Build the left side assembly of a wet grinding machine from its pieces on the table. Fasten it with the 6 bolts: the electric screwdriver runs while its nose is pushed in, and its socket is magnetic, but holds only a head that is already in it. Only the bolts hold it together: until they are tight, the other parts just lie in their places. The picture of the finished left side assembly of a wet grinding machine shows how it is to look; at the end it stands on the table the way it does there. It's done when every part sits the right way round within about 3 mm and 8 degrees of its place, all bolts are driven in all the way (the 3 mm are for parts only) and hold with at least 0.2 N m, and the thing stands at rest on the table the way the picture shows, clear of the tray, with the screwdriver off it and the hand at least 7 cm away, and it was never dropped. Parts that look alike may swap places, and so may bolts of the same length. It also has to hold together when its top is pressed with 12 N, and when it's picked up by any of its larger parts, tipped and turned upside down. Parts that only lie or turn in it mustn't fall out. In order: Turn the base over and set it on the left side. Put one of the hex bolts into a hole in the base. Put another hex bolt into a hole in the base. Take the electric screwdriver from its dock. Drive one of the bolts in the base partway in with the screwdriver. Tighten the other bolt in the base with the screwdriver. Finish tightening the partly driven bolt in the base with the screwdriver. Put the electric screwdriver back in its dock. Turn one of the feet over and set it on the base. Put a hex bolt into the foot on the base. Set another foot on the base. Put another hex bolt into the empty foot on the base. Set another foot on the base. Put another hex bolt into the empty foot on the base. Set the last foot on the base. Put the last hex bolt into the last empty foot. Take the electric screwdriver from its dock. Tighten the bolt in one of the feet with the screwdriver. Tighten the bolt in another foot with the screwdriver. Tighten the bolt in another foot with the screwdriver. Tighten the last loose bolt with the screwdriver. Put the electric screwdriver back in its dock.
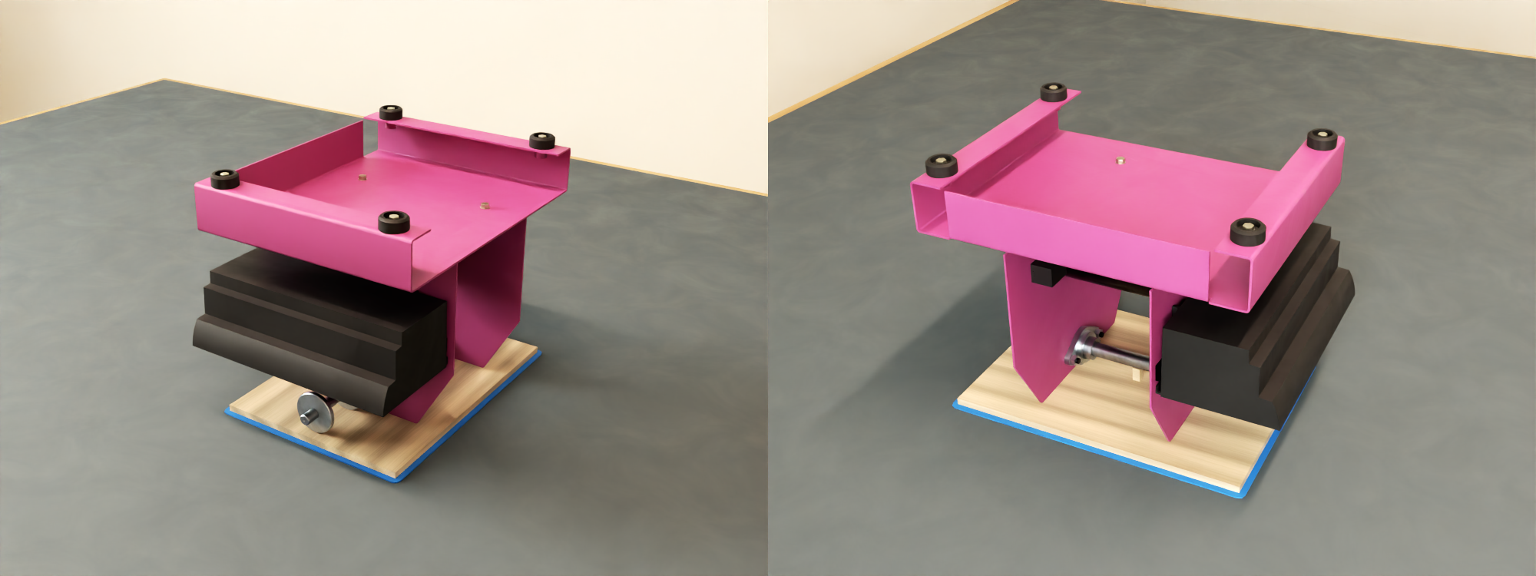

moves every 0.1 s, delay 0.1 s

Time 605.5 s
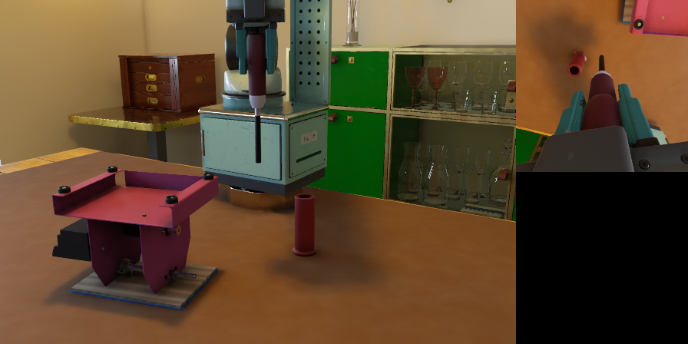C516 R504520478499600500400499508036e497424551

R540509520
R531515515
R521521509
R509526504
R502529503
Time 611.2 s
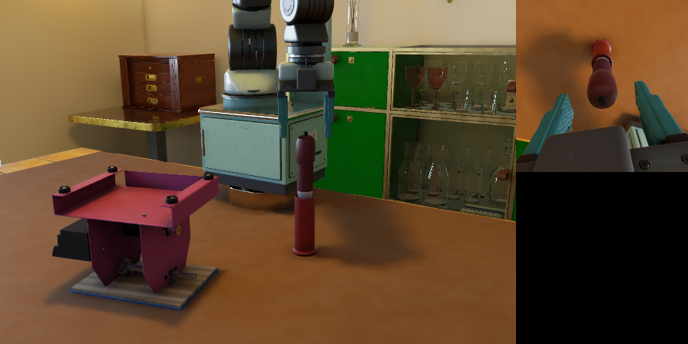C516 R523548487500600499400500508070e502429537

R499484501
R499490501
R499495500
R499498500
hold
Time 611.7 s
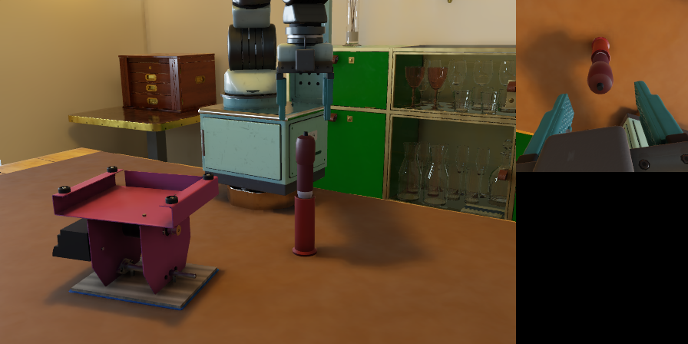C516 R523541487500600500400500508070e501427543

hold
hold
hold
hold
hold
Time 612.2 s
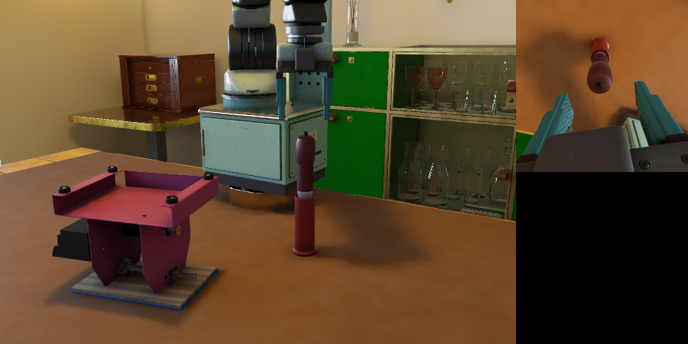C516 R522541487500600500400500508070e501427543

hold
hold
hold
hold
hold
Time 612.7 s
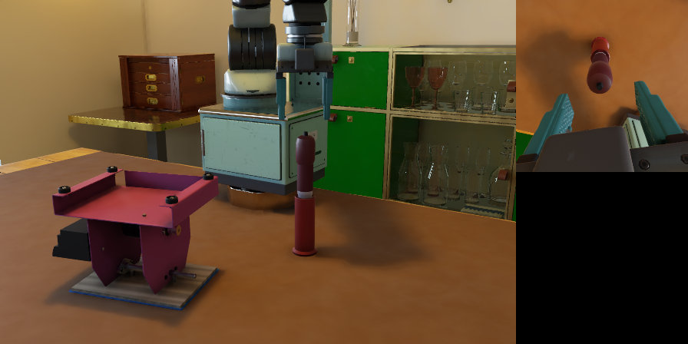C516 R522541487500600500400500508070e501427543

done
